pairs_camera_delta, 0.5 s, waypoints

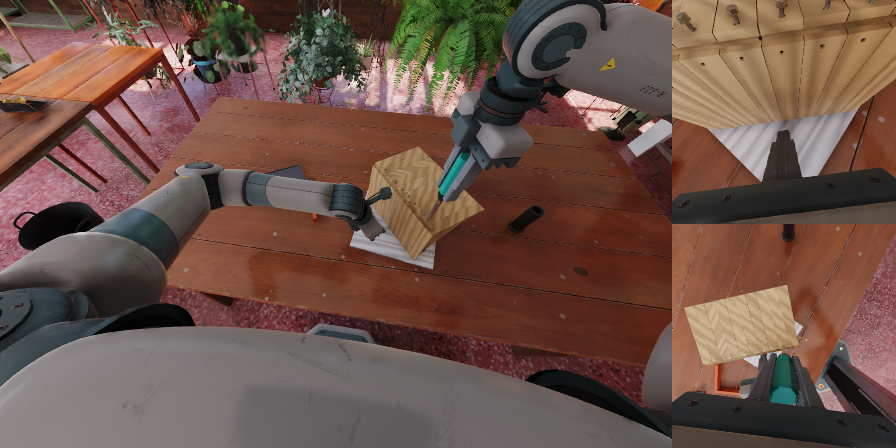R 232 -73 466, 0 53 85, 12 84 -52, 28. L 141 17 731, 46 26 85, 46 75 -47, 0. Base. Camera 651, 0 -53 -85

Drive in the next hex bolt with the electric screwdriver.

R: position x=+0 y=+4 z=+8 rotation rx=-0.1 ry=+0.0 rz=+0.0 grip=-28 | L: position x=+0 y=+6 z=+10 rotation rx=-0.4 ry=-0.6 rz=+0.3 | base forward=+0 left=+0 turn_left=+0.0
